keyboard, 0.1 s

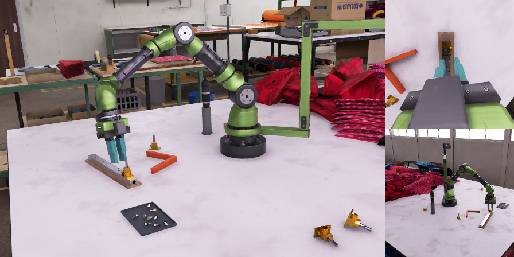R -255 464 1263, 12 97 -19, -67 -6 -74, 22. Camera 540, -1 29 96, 100 4 0

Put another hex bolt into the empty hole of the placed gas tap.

> d1 r7 s3 q1 j1
